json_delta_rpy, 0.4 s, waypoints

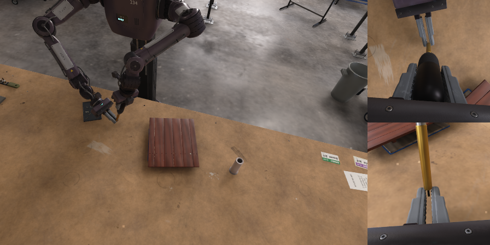R 504 36 42, 31 83 -46, 94 -34 0, 7. L 524 95 202, -11 -31 -94, -81 57 -10, 33. Base. Camera 1228 452 1038, -64 -4 -77, -21 97 12

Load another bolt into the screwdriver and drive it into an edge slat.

{"right": {"position": {"x": -6.6, "y": -18.0, "z": 14.8}, "rotation": {"roll": -1.9, "pitch": 0.5, "yaw": 0.2}, "grip": 0.08}, "left": {"position": {"x": 3.6, "y": 18.2, "z": 16.0}, "rotation": {"roll": 1.0, "pitch": 0.9, "yaw": 4.6}, "grip": 0.00}, "base": {"forward": 0.1, "left": 0.2, "turn_left": 0.0}}
